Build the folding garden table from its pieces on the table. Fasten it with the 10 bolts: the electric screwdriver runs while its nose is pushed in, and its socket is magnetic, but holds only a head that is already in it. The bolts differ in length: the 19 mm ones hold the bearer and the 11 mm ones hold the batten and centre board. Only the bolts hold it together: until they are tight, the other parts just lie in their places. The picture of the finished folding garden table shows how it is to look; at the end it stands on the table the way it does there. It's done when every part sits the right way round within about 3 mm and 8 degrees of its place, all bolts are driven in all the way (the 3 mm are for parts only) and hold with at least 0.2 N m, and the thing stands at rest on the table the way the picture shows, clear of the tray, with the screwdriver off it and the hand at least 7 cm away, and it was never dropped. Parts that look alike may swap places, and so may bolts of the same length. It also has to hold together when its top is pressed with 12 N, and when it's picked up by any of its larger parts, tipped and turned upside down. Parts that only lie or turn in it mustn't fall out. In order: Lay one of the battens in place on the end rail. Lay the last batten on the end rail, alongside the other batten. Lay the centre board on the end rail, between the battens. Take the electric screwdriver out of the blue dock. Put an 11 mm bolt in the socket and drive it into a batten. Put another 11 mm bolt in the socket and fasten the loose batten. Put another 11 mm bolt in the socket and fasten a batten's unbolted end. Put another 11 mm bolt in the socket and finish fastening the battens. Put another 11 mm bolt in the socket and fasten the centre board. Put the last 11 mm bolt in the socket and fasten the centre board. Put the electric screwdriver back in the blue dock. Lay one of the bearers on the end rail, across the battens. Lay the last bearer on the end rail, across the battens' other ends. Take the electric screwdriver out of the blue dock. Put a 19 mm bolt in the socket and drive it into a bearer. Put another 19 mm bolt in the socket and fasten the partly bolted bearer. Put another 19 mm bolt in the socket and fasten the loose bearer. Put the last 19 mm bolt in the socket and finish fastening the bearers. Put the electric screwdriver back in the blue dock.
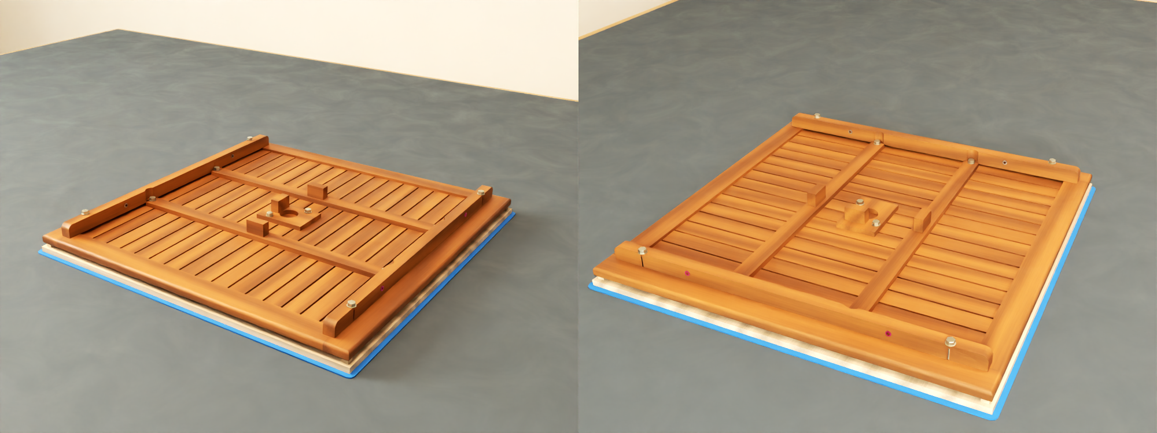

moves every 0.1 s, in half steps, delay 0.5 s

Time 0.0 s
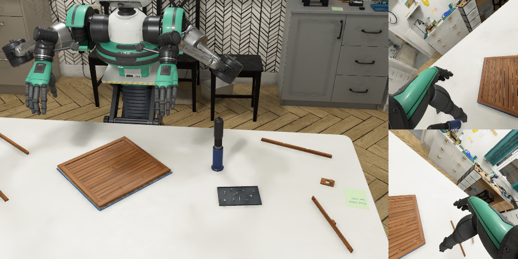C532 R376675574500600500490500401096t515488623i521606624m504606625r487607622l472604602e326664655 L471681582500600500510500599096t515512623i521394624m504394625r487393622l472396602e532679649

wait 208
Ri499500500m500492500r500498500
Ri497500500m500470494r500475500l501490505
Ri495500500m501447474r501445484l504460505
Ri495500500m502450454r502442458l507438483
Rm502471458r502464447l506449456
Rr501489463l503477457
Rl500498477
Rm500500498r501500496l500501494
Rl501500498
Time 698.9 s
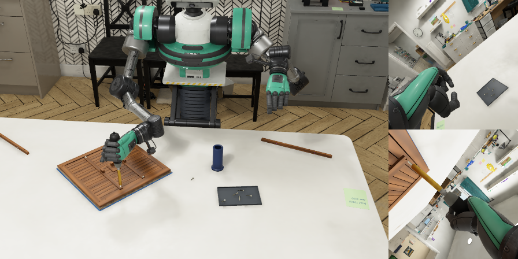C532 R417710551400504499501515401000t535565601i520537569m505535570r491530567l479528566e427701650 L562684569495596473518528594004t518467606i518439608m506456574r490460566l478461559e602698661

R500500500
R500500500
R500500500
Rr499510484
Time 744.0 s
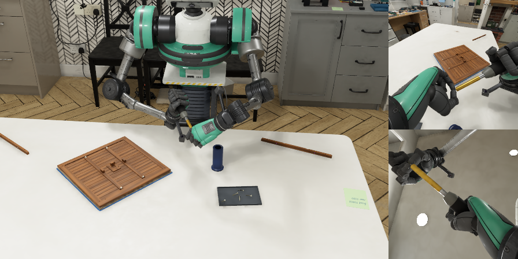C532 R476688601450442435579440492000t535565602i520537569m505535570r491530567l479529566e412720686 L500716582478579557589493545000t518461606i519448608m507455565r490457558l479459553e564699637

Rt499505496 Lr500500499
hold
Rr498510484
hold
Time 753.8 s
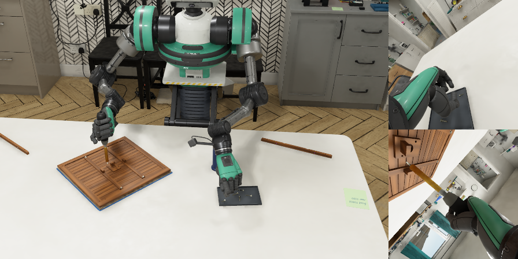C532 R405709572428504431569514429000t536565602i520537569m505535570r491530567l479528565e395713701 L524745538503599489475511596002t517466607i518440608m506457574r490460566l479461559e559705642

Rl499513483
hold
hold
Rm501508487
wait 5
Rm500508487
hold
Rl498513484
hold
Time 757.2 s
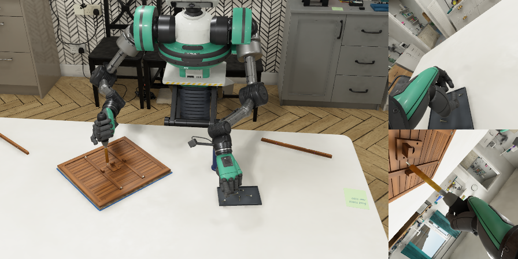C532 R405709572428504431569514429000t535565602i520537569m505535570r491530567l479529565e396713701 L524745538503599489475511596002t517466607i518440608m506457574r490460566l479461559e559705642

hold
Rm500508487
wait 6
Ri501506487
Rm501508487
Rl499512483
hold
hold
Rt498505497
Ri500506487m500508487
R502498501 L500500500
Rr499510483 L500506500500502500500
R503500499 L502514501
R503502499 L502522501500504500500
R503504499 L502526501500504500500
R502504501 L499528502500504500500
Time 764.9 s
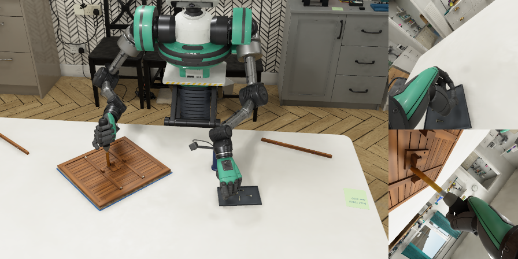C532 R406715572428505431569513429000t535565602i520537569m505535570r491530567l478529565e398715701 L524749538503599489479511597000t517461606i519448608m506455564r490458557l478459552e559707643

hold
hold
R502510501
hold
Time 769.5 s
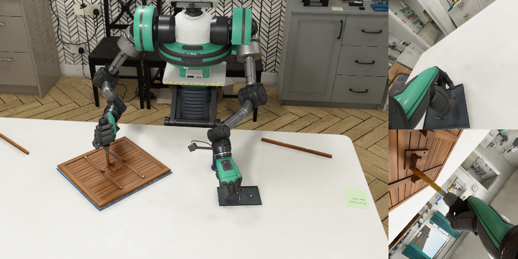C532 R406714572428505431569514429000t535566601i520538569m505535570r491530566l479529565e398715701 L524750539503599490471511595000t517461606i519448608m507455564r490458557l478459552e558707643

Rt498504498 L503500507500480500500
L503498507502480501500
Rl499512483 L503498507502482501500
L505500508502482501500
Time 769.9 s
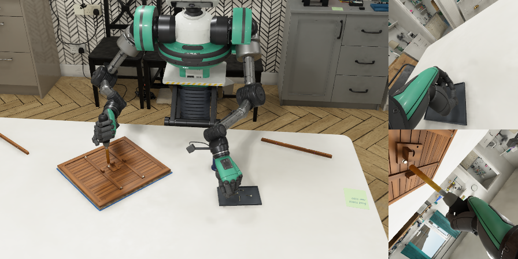C532 R406710572428504431569514429000t536566601i520537569m505535570r491530566l479529565e397714701 L525750540504599490460510591000t517461606i519448608m507455564r490458557l478459552e556706642

L505502508500480500500
L503500509500480500500
L503500509501480498500
L505498508502482501500
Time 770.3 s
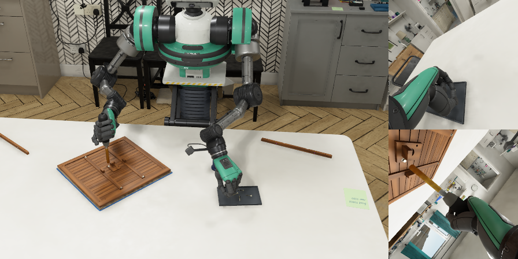C532 R406710572428504431569514429000t535565602i520537569m505535570r491530566l479529565e396714700 L526750542504600492446509584000t517461606i519448608m507455564r490458557l478459552e552705642

L503498507502480501500
Rm500507486 L503498507502480501500
L502498508500480500500
L503498509500482500500
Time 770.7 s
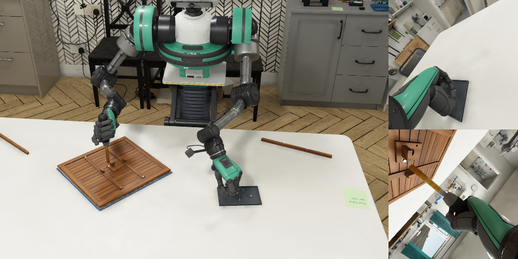C532 R406710572428504431569514429000t535565602i520537569m505535570r491530566l479529565e396714700 L527750543505600493435509576000t517461606i519448608m507455564r490458557l478459552e550705641

L503498509502482501500
L505500508503480499500
L503500507502480501500
L502502508500480500500
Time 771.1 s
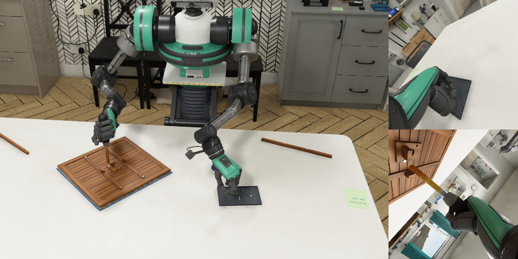C532 R406710572428504431569514429000t535565602i520537569m505535570r491530566l479529565e396714700 L527750544505600494427508568000t517461606i519448608m507455564r490458557l478459552e547703640

L505500508500482500500
L505500508502482501500e493480488
L503500507502480501500
L506498506502480501500
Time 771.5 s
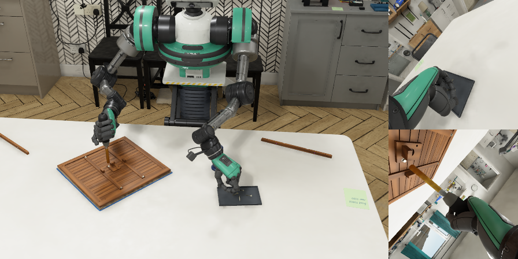C532 R406710572428504431569514429000t535565602i520537569m505535570r491530566l479529565e397714700 L528750546505600496417507556000t517461606i519448608m507455564r490458557l478459552e544701639

L502500508502480501500e490480489
L503500507500482500500
L503506507500486500500
L502510504502490501500
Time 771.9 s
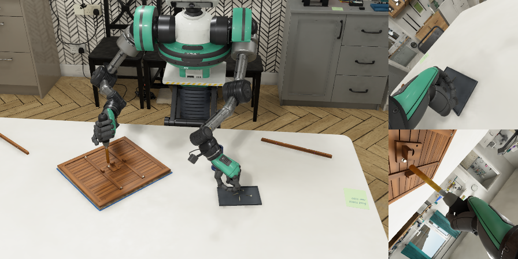C532 R406710572428504431569514429000t535565602i520537569m505535570r491530566l479529565e397714700 L528750547506600497411506546000t517461606i519448608m507455564r490458557l478459552e541698638

L501516503e493482493
L500516500500498500500
L502516501
L500510500
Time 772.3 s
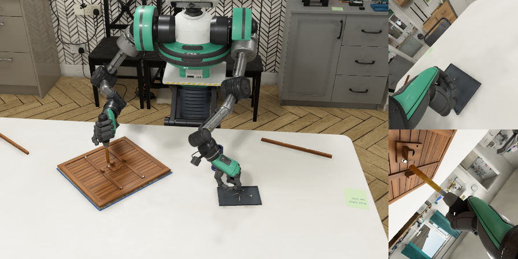C532 R406710572428504431569514429000t535565602i520537569m505535570r491530566l479529565e396714700 L529750549505600498405506532000t517461606i519448608m507455564r490458557l478459552e539694635

L502506501
Le502492497
hold
hold
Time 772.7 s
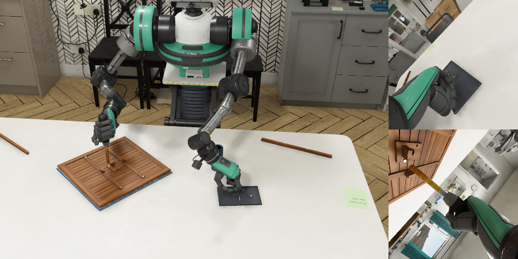C532 R406710572428504431569514429000t535565602i520537569m505535570r491530566l479529565e396714700 L529753549505600499404505527000t517461606i519448608m507455564r490458557l478459552e537691634

hold
hold
L500500500
hold
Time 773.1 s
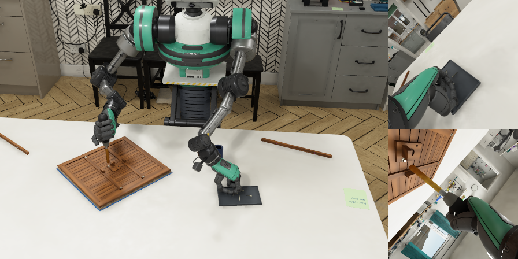C532 R406710572428504431569514429000t535565602i520537569m505535570r491530566l479529565e396714700 L529755549505600499404505527000t517461606i519448608m507455564r490458557l478459552e537691634

Rr499511487
hold
hold
hold
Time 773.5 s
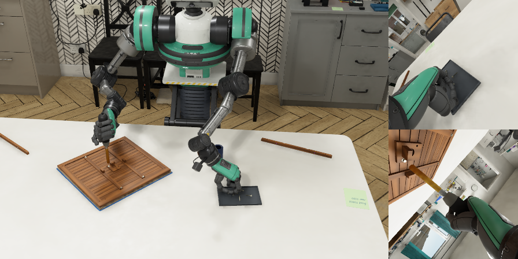C532 R406710572428504431569514429000t535565602i520537569m505535570r491530566l479529565e397714700 L529755549505600499404505527000t517461606i519448608m507455564r490458557l478459552e537690634

hold
hold
hold
hold
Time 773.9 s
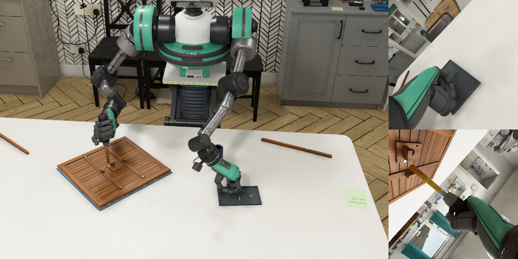C532 R406710572428504431569514429000t535565602i520537569m505535570r491530566l479529565e397714700 L529755549505600499404505527000t517461606i519448608m507455564r490458557l478459552e537690634

hold
hold
Rt499504498
Rm501507486
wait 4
Rm500507486l500512482
Rl499512482 Lt500498499i501503498
Rt498505497i501505486 Lt500499500i500501499
Lt500501500i500499500
hold
Rl499512483 Lt500503500i500498500
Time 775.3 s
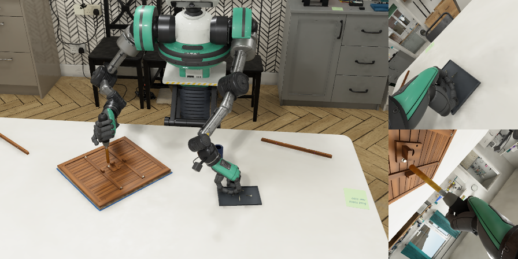C532 R406710572428504431569514429000t536565602i520537569m506535570r491530566l479529565e397714701 L529755549505600499404505527000t517461606i519448608m507455564r490458557l478459552e537690634

Lt500505500i499493500m500501503r500501502l500501502
Lt500504500m500501506r500501504l500501504
Lt500502500m500500506l500501503
Lm500500506r500503504l501502503
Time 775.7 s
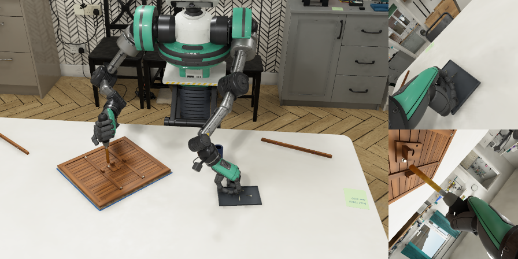C532 R406710572428504431569514429000t536565602i520537569m506535570r491530566l479529565e397714701 L529755549505600499404505527000t517461606i519448608m507455564r490458557l478459552e537690634

Lm500500502r500502504l501501503
Ri500506486 Lm500500502l501501503
L500494500m500500502r500500502
L500490500r500500502l500500502
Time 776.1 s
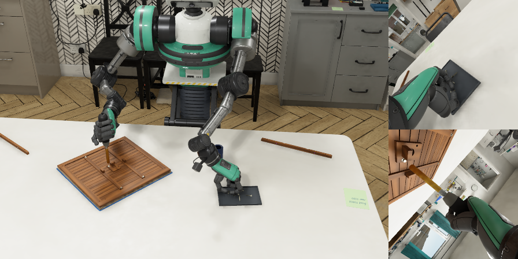C532 R406710572428504431569514429000t536565602i520537569m506535570r491530566l479529565e397714700 L529755549505600499404505527000t517465606i519443608m507456565r490458558l478459553e537690634

Rt499505496 L502480501m500500502r500499501
Rm500507486 L503476502r500499501e524504496
L502476501
Rt498505497 L502484501
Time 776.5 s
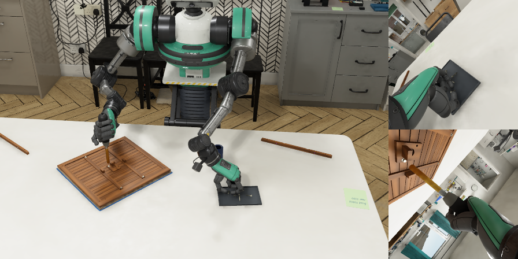C532 R406710572428504431569514429000t536565602i520537569m506535570r491530566l479529565e397714700 L529755549505600499404505527002t517466606i518441608m507456571r490461563l479461557e537690634

L499492502
hold
hold
hold
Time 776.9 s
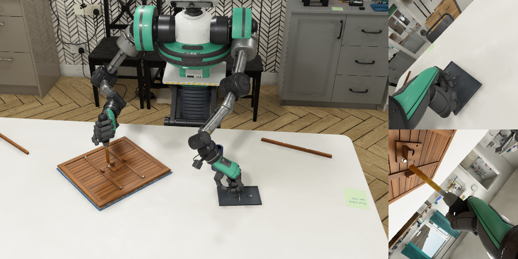C532 R406710572428504431569514429000t536565602i520537569m506535570r491530566l479529565e397714700 L529752549505600499404505527002t517466606i518441608m507457574r490460565l479461559e539690633

hold
Rt498505498
hold
Rl498512483
hold
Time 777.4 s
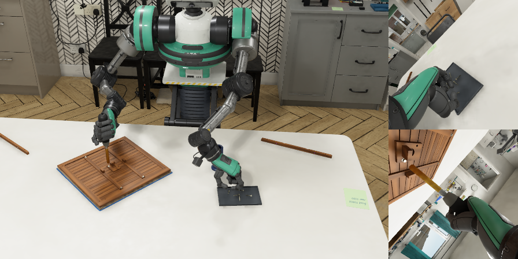C532 R406710572428504431569514429000t535565602i520537569m505535570r491530566l479529565e397714700 L529750549505600499404505527002t517466606i518441608m507457574r490460566l479461560e541690633

L500498500
Rl499512483 L499490502
L499480502500502500500t500502501i499498500
L499472502503506502500
L500470504508512505500
L498474506516520508500t500501500i500499500
L497482508520526510500
Ri500506486 L496484507521530511500
Rt499505496 L496486509521530511500
L496486509521530511500
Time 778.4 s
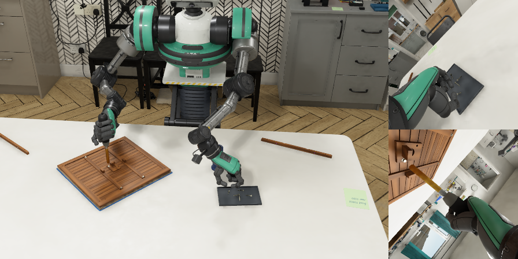C532 R406710572428504431569514429000t535565602i520537569m505535570r491530566l479529565e397714700 L529747549505600500404505529004t517467607i518439608m507456574r490460566l479461560e542691633

L496486509520530513500
Rt498505497 L496486509519532515500
L496484509517532514500
L496486509516532513500
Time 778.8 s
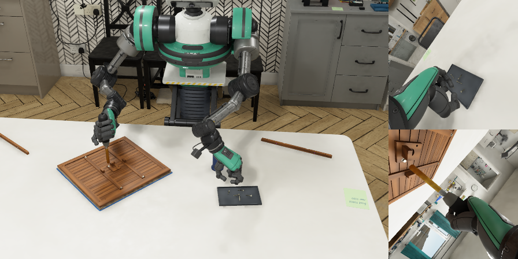C532 R406710572428504431569514429000t535565602i520537569m505535570r491530566l479529565e397714701 L528742551499599511411494544006t517468607i518438608m507456574r490460566l479461560e547691633

L496484507513532513500
L496484507513534513500
L497484508513534513500
L497486508510534514500
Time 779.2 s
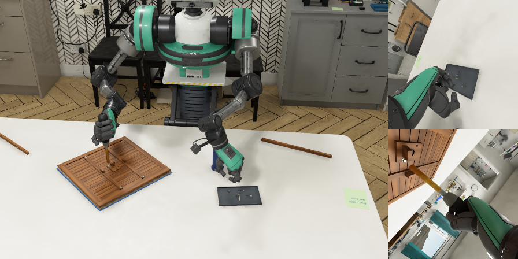C532 R406710572428504431569514429000t536566601i520537569m505535570r491530566l479529565e397714700 L527740553495597525421481558006t517468607i518438608m507456574r490460566l479461560e551691632

L497488505509534515500
L497490505507534514500
L498490503506534513500
Rr499511486 L498490503505536515500
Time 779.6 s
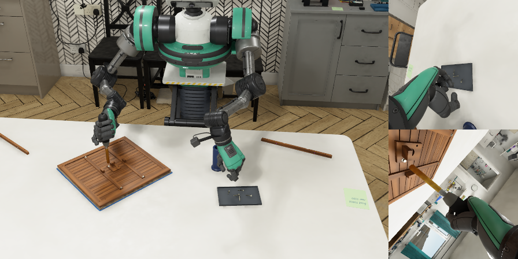C532 R406710572428504431569514429000t535565602i520537569m505535570r491530566l479529565e397714700 L526737556494593537441467573006t517468607i518438608m507456574r490460566l479461560e554691632

L498490503504536517500
L500492504502536516500
L501494503501534513500
Rl499512483 L502496501500534514500
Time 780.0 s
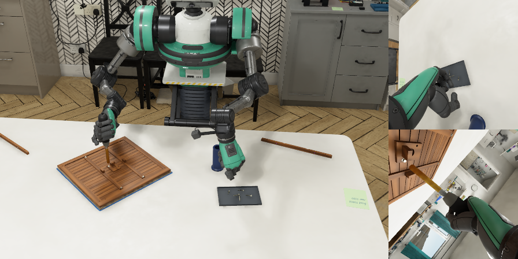C532 R406710572428504431569514429000t535565602i520537569m505535570r491530566l479529565e397714700 L526734557495589545464457582006t517468607i518438608m507456574r490460566l479461560e556690632

L500500500497536515500
L503504499495536516500
L501504498493534515500
Rt498504498 L503504499493534515500e518502505
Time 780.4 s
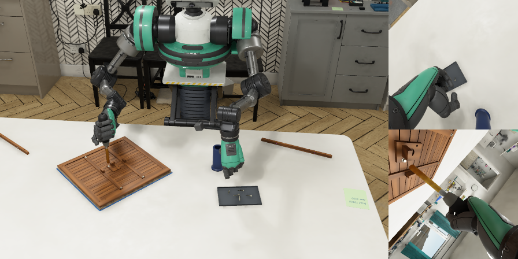C532 R406710572428504431569514429000t535565602i520537569m505535570r491530566l479529565e397714700 L525733558498588548490452587006t517468607i518438608m507456574r490460566l479461560e559691632

L501504498491534513500
L503508495490534512500
L504512493489534514500
L504514493486534515500
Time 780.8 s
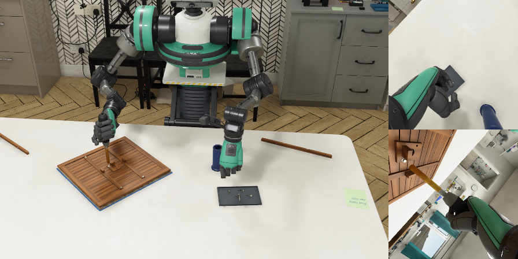C532 R406710572428504431569514429000t535565602i520537569m505535570r491530566l479529565e397714700 L525733557501588547517454587006t517468607i518438608m507456574r490460566l479461560e561691633

L504514493484532514500
L504514493482532512500
L505516492482532512500
L505518492481532511500
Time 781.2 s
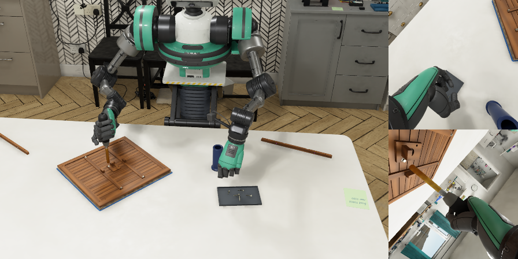C532 R406710572428504431569514429000t535565602i520537569m505535570r491530566l479529565e397713701 L526734557504591541541461583006t517468607i518438608m507456574r490460566l479461560e564692634

L505518489479530510500
Rt499505497 L506518487476528511500
L506518487476528511500
L509518487476528511500
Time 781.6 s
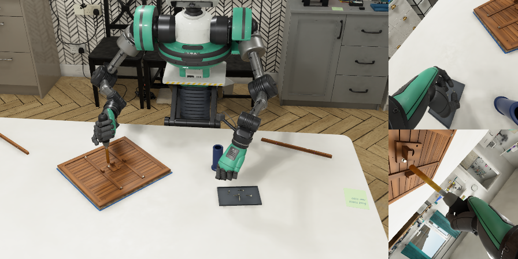C532 R406710572428504431569514429000t535565602i520537569m505535570r491530566l479529565e397713701 L527737555504595531562474574006t517468607i518438608m507456574r490460566l479461560e566694635

L509518487477526509500
L508516491481520507500
L503510495487514506500
L502504497
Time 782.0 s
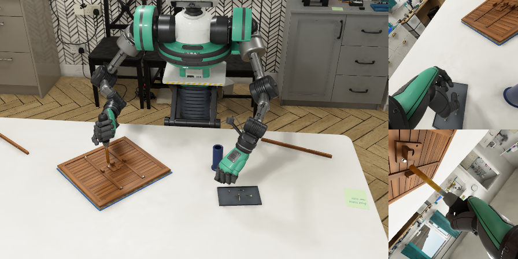C532 R406710572428504431569514429000t535565602i520537569m505535570r491530566l479529565e397713701 L527740552502598518577487563006t517468607i518438608m507456574r490460566l479461560e568696637

L501500498497502501500
hold
hold
hold
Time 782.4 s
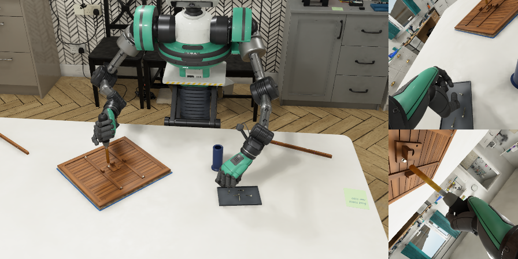C532 R406710572428504431569514429000t536565602i520537569m505535570r491530566l479529565e397713701 L529744549497600502588501548006t517468607i518438608m507456574r490460566l479461560e569698638

Rt498505497
hold
hold
hold
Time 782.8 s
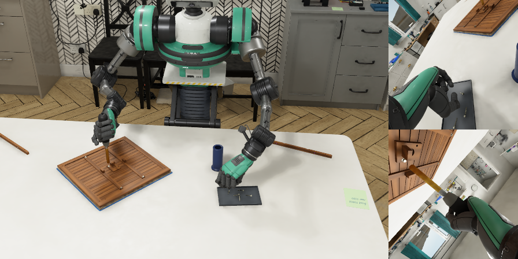C532 R406710572428504431569514429000t535565602i520537569m505535570r491530566l479529565e397713701 L529745548496600498590505544006t517468607i518438608m507456574r490460566l479461560e569698638

hold
hold
hold
hold
hold
Rr498511486
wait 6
Rr499511486
hold
hold
hold
Rl500513484
hold
hold
Rl499512483
hold
Rr499511487
hold
hold
Rl498512483
hold
hold
hold
L501502503
L501506503
Rl499512483 L501516503500502500500
L499522502500504500500
Rr500511486 L499526502
L499526502499502502500
L501526503499502502500
L501520503500502500500
L502514501
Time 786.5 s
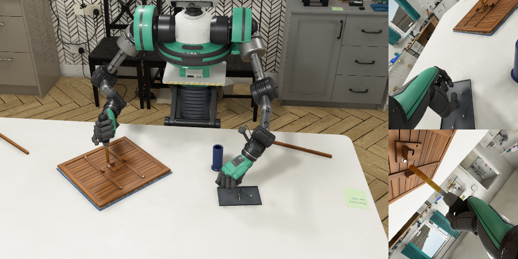C532 R406710572428504431569514429000t535565602i520537569m505535570r491530567l479529565e397713701 L529747548496600498590505544006t517468607i518438608m507456574r490460566l479461560e568698638

L500510500
Rr499510486 L500508500
L500506500
hold
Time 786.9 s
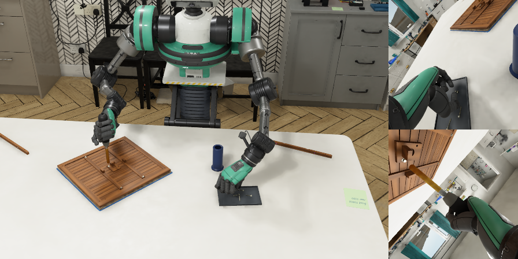C532 R406710572428504431569514429000t535565602i520537569m505535570r492530566l479529565e397713701 L529752548495600498591505542006t517468607i518438608m507456574r490460566l479461560e567699638

L500506500
hold
hold
Rr499511486
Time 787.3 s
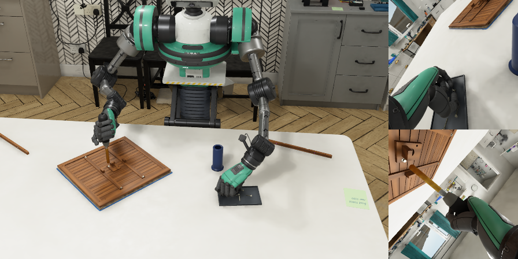C532 R406710572428504431569514429000t535565602i520537569m505535570r492530566l479529565e397713701 L529755548495600498591505541006t517468606i518438608m507456574r490460566l479461560e566698638

hold
Rl499512482
hold
Lt500501501
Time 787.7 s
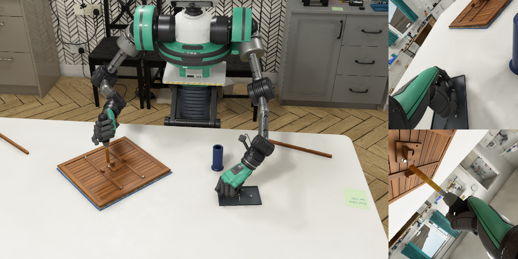C532 R406710572428504431569514429000t535565602i520537569m505535570r491530566l479529565e397713701 L529755548495600498591505541005t517468606i518438608m507456574r490460566l479461560e566698638

Rr498511486 L501504503t500497501i500503500
Lt500496501i500505500
L499502502
Lt500498500i500505500
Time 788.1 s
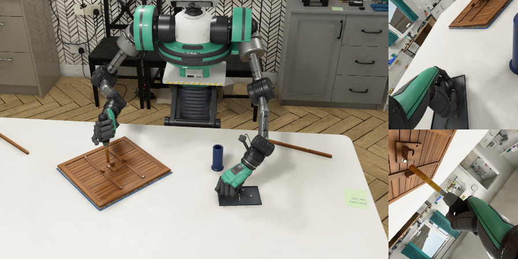C532 R406710572428504431569514429000t535565602i520537569m505535570r491530566l479529565e397713701 L529755548495600498591505541005t517468606i518438608m507456574r490460566l479461560e566698638

Lt500499500i500505500
Lt500499500i500505500
L502502501t500498500i500504500
Lt500497500
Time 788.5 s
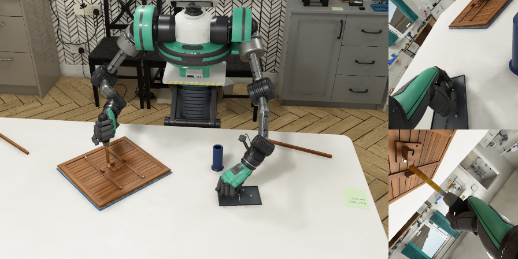C532 R406710572428504431569514429000t535565602i520537569m505535570r491530566l479529565e397714701 L529755548495600498591505541002t517465606i518441608m507456574r490460566l479461560e566698638

Lt500496500
Rr499511486 Lt500500499i500501499
L502502501t501498498i501504498m500500497r500500498l500499498
Lr500500497l501500497
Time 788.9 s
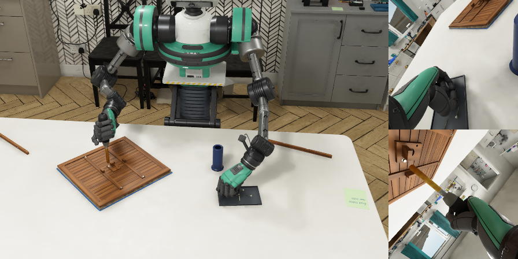C532 R406710572428504431569514429000t535565602i520537569m505535570r491530566l479529565e397713701 L529755548495600498591505541000t517463606i519447608m507456574r490460566l479461560e566698638

Lt501497498m500500497r500500497l501500497
Lm500500497r500500497l501500497
Lm500500497r500500497
Lm500500497r500500497l500500498
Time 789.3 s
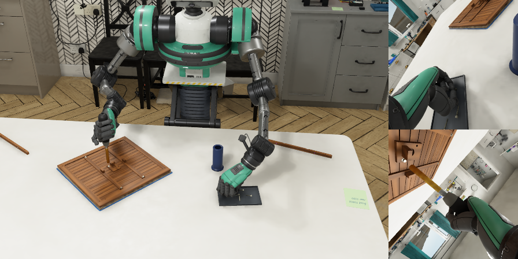C532 R406710572428504431569514429000t535565602i520537569m505535570r491530566l479529565e397713701 L529755548495600498591505541000t517462606i519448608m507456574r490460566l479461560e566698638

Lm500500497r500500497l500500498
L500500500m500500497l500499498
Rr500511487 L500498500m500500497r500499498l500499498
Rl498512483 L500494500
